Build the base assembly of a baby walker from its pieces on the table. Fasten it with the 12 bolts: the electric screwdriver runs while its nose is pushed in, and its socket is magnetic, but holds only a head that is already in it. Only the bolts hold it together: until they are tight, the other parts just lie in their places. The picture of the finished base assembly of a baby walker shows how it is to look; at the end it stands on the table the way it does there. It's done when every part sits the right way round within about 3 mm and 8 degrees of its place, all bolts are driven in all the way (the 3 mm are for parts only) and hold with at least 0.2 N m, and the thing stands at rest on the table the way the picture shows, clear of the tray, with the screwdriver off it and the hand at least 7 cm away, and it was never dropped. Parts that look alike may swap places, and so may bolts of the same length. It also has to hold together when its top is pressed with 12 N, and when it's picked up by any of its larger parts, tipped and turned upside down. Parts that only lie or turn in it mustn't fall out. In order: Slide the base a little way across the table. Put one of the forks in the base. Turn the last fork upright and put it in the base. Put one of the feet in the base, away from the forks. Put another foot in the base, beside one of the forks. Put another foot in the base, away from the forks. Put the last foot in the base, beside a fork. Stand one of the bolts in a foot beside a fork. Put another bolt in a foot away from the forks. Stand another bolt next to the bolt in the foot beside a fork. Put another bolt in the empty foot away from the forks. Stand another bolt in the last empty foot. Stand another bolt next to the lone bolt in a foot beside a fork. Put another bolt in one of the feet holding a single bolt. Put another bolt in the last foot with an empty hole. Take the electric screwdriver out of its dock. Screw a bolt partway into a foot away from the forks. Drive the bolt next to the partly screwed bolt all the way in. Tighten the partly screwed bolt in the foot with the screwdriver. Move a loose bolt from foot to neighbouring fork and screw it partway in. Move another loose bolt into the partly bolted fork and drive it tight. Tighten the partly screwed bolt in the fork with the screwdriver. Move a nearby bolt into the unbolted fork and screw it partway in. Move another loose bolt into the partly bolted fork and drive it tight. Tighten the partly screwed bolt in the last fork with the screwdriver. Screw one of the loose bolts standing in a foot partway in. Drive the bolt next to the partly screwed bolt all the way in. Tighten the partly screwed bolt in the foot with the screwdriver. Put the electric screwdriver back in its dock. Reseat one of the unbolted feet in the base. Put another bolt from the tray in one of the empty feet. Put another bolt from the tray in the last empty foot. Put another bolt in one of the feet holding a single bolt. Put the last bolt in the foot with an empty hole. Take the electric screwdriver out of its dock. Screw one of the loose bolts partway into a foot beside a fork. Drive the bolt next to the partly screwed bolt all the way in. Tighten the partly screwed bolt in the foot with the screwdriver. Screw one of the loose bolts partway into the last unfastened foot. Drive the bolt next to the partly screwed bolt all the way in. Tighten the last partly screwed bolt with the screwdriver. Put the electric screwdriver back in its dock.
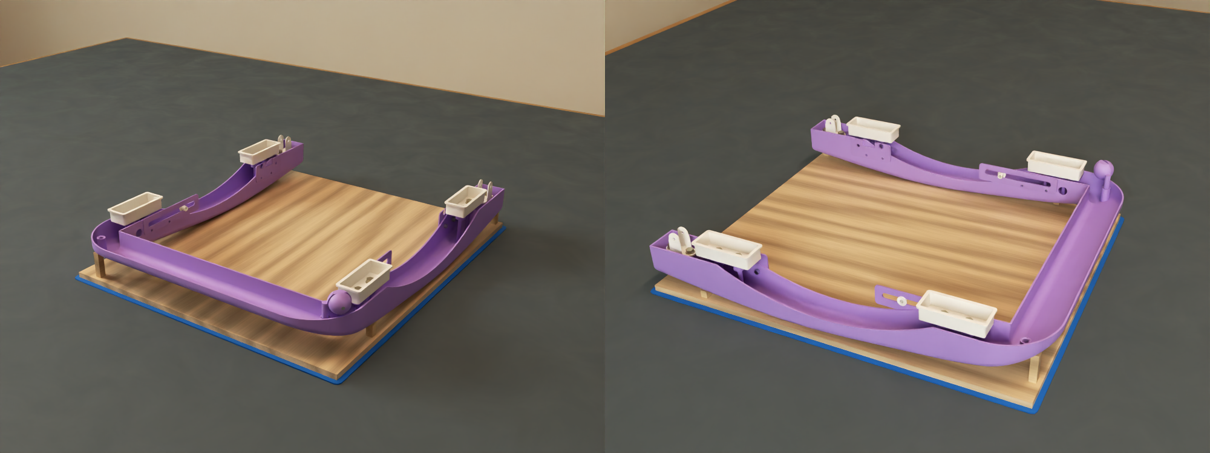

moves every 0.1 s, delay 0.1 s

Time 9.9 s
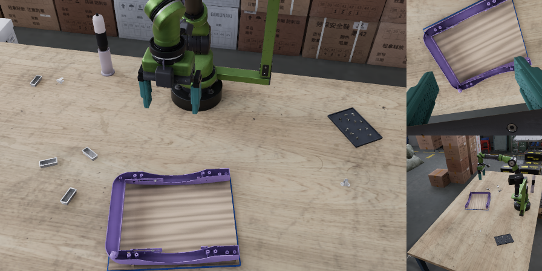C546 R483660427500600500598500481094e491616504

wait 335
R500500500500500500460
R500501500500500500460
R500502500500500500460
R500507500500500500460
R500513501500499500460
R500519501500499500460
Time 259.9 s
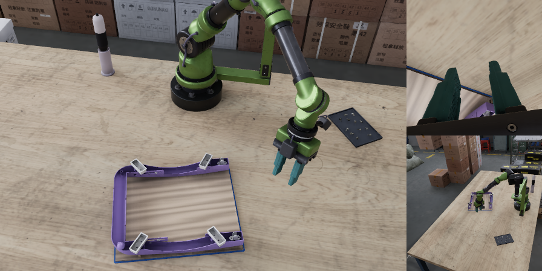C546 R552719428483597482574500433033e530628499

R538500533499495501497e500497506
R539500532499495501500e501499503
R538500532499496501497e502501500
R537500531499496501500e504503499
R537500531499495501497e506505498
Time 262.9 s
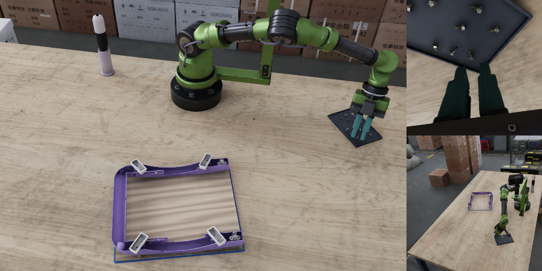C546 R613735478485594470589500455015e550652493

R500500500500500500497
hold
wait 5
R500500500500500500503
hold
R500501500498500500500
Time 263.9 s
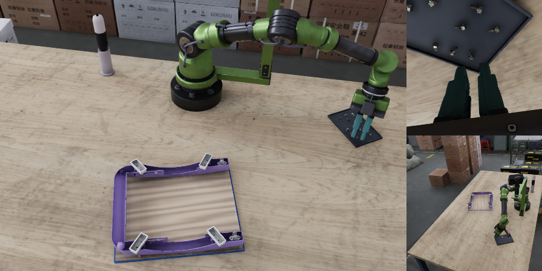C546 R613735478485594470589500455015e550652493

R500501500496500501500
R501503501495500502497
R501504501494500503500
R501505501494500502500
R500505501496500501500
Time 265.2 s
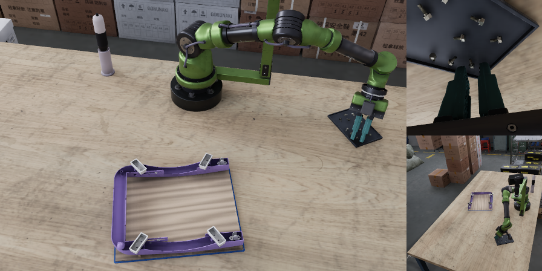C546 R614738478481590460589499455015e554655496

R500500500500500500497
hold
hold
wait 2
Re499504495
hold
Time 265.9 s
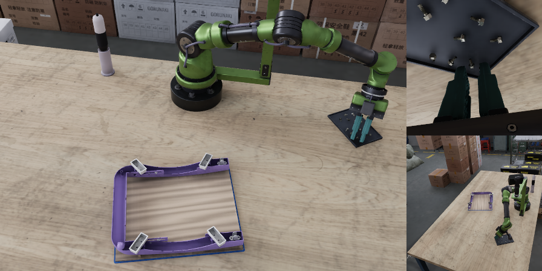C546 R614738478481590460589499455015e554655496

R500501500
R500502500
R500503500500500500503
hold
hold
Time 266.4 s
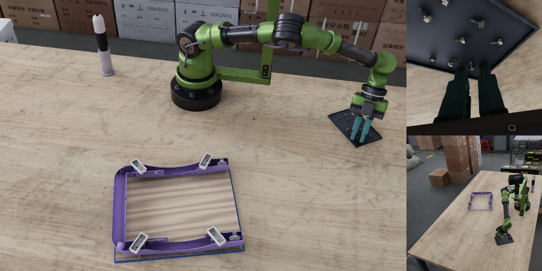C546 R614739479481590460589499455015e554656495

R499501500500500500497
hold
hold
R500501500
hold
hold
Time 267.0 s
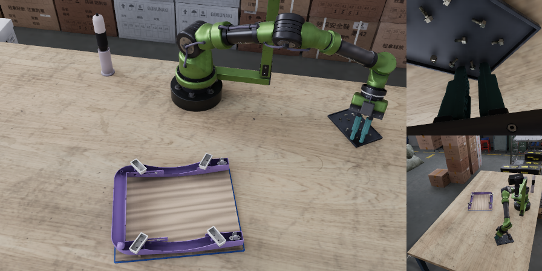C546 R613739479481590460589499455015e554656494

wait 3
R500501500500500500503
hold
hold
R500501500502500499500
R500501500504499499497
R500501500505499498500
R500501500507500497500
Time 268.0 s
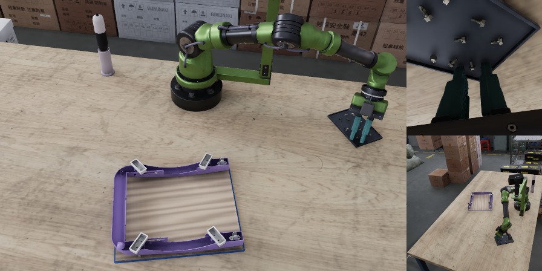C546 R613739479482591462590500456018e553656493

R500500500506500497500
R500500500504499498500
hold
hold
R500499500500500500503
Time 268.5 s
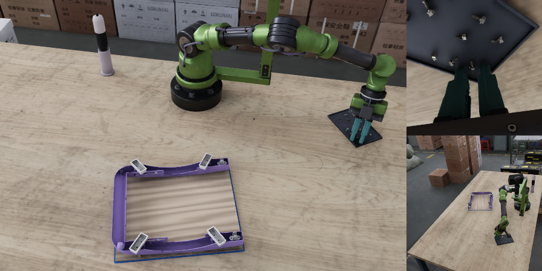C546 R613739479486594470590500457015e550655490

R500499500500500500497
hold
hold
R500500500500501500497
hold
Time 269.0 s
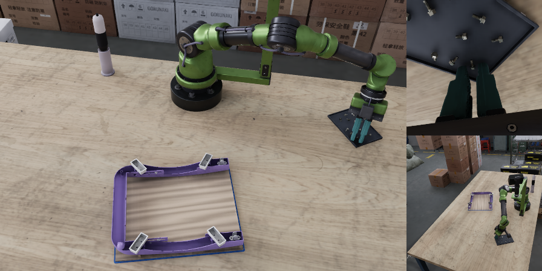C546 R613739479486594470590500457009e550655490

R500501500500500500497
hold
hold
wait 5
Re506483522
hold
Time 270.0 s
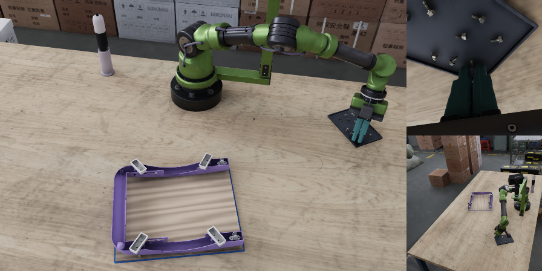C546 R613739479486594470590500456006e550655490

hold
R500500499
hold
hold
hold
R500497500
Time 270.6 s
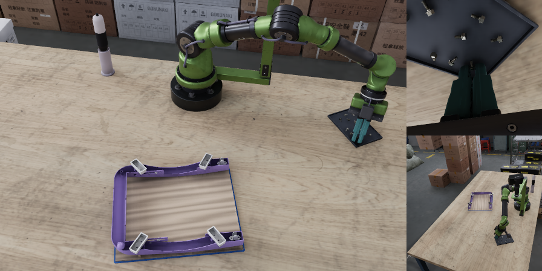C546 R613739479486594470590500456006e552651495

R500494500
R499492500500502500500e496499496
R498492500500505500500
R498494499500508500500e498503494
R497497500500511500500e499506492
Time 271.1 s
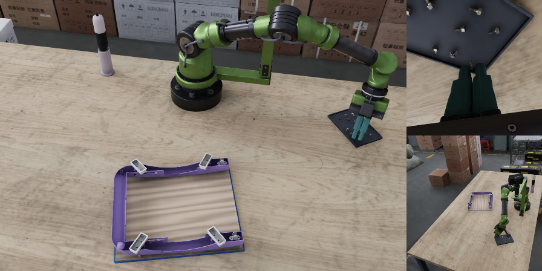C546 R613736478484594471588500452006e551651494

R495500499500515500500e499509491
R495501500500517500500
R495501499500517500500e499509492
R495500499501517499500
R494500499501517500500e498507492
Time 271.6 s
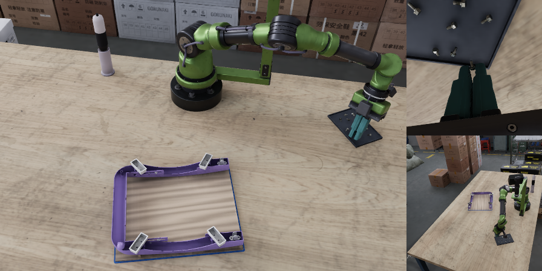C546 R610736478477595477570500429006e550655491

R494500500500517500500
R495500499500516500500
R496500499500515500500
R496501500500513500500
R497501501500510500500
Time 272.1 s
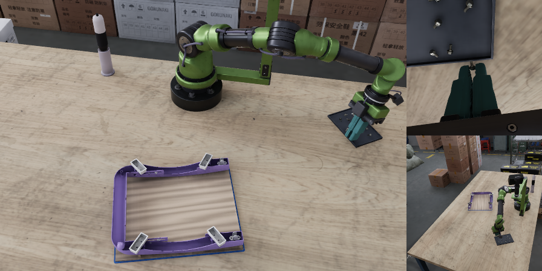C546 R608736478472595485546500411006e550657488

R498502500500506500500
R499503500
hold
R500501500
hold
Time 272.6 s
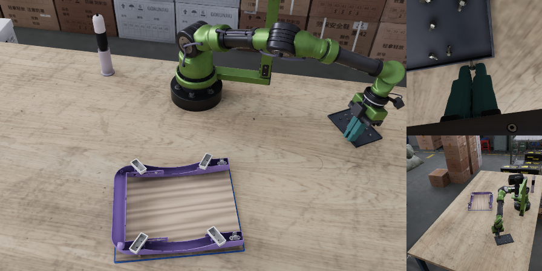C546 R607737478471595487539500408006e550658488

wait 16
R500501500
R501502500499499502500
R501503500499499504500
R501503500499499503500
R500502500
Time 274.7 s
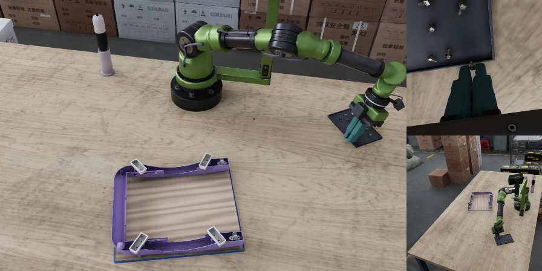C546 R607738478468594486540500408006e552659489

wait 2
R500500500
hold
Re503496506
R500500500500500500505
hold
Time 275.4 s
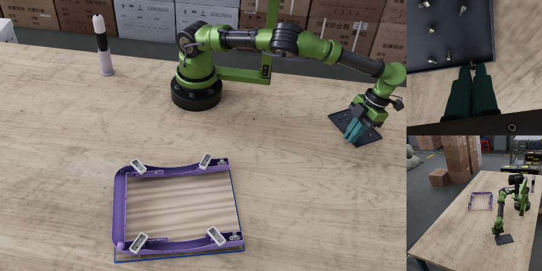C546 R607738478467593486541500409006e553659491

hold
hold
hold
hold
hold
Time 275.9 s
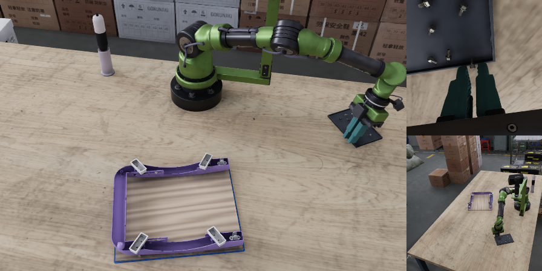C546 R607738478467593486541500409011e553658491

R500501500501500498500
R500501500503501494500
R500501500505501489500
R500501500506501487500
R500501500506501486500
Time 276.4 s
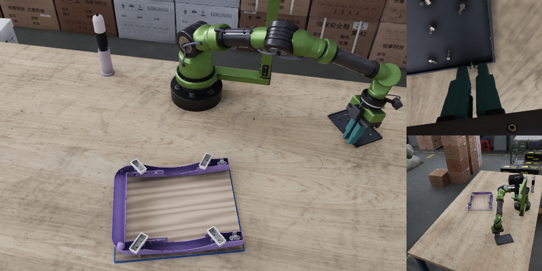C546 R607739478478597491540500408011e548656487

R499501500506501486500
R499501500506501486500
R500501500506501489500
R500500500504501493500
R500500500502500496500
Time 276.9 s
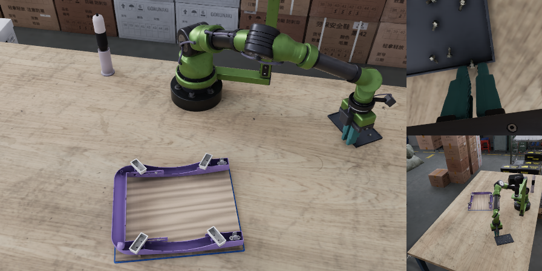C546 R607739478501600501538501407011e535652477

hold
hold
hold
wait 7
R499500500499498501500
R499500499
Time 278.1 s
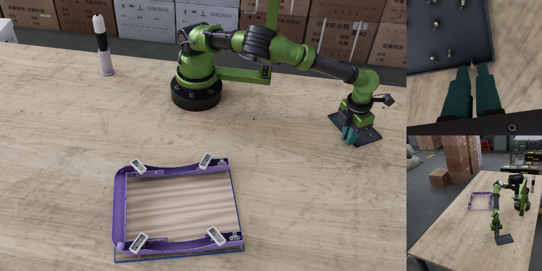C546 R607739478503600502538501408011e533652476

hold
hold
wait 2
R500500500500499500497e502495504
hold
R500500500500500500507
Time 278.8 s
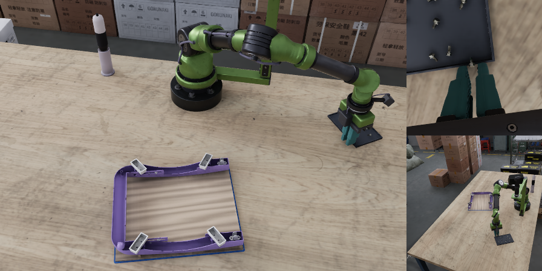C546 R607739478503600501540500408011e534651477

hold
hold
hold
R500500500500500500497
hold
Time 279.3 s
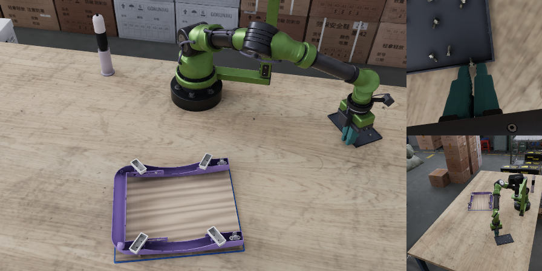C546 R607739478503600501540500408008e534651477

hold
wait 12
R500499500
R500497500
R499493500
R495485498499501501500
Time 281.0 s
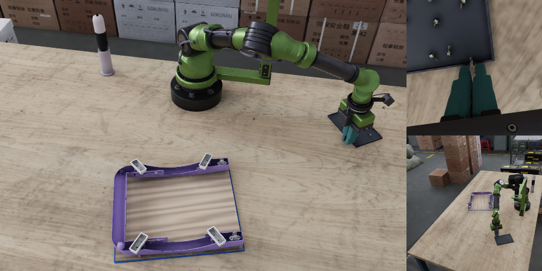C546 R607739478503600501540500408006e534651477

R490477496498503502500
R480470492497506503500
R470466489496508505500
R463465487495510507500e477472511
R458468485495512509500
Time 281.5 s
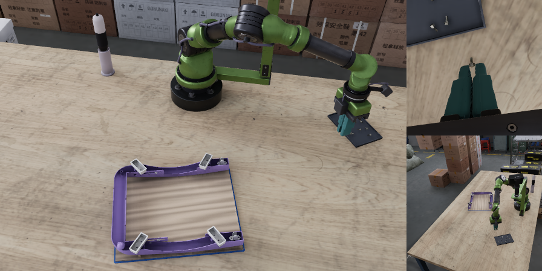C546 R598725475498600497533498406006e527640481

R455475484495513510500
R454483483495512510500
R453491484495512510500
R453496484496512511500e485490506
R454499485496512511500
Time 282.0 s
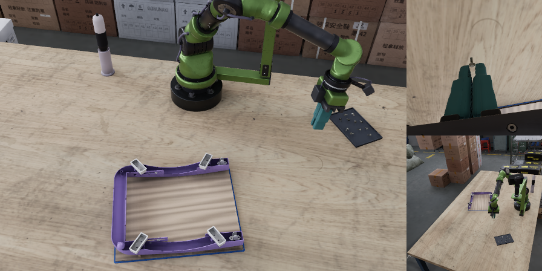C546 R574714466480597490512492401006e516628488

R453500486497512511500
R453500486497511511500
R453500487498511511500
R453500488498511511500e490497500
R453500488499511511500
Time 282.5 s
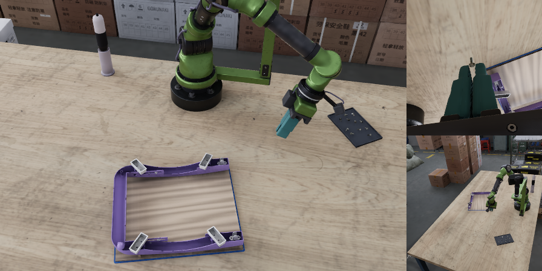C546 R549713459459591491492487401006e509624491

R452501489500511511500
R452501489500511511500
R453501490500511511500
R454501491501511511500
R454502491502510510500
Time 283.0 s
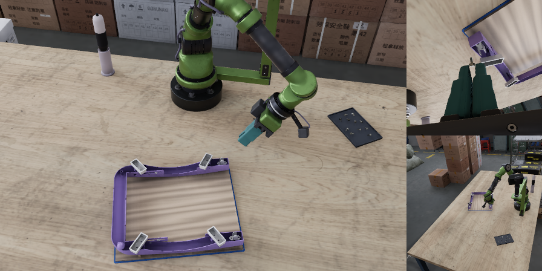C546 R523714453441581501475483405006e505624490

R456505492502510509500e491507489
R462511493502508508500
R470516494502506507500
R481517497501504505500
R491515499
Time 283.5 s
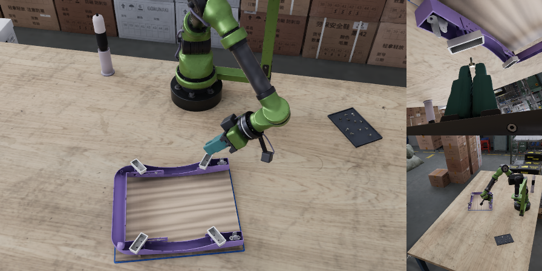C546 R501718449430570515462482409006e501628484

R497510500
R499505500500500500500
R500502500
hold
hold
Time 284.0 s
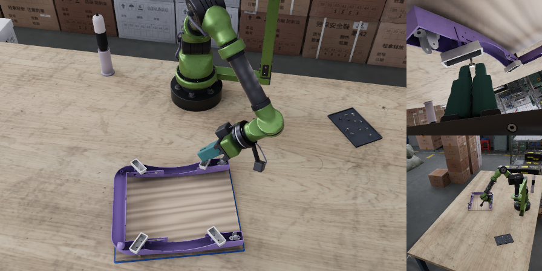C546 R498723449429568517461481410006e501630481

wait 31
R500501500
R500503500501501502500
R500505500502501502500
R500506500
R500505500500500501500
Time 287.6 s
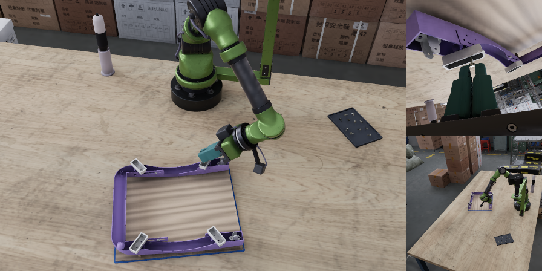C546 R499724449428567518460482410006e502632479

R500503500500500501500
hold
hold
hold
Re507498503
hold
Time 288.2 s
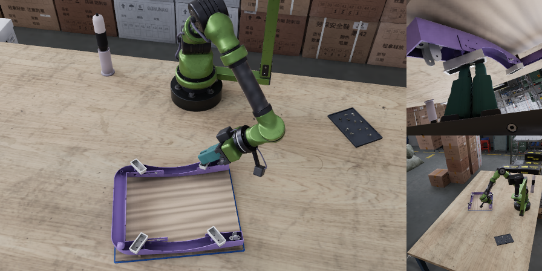C546 R499726449427566519460482410006e502633479

hold
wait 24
R500501500
R500502500
R500503500
hold
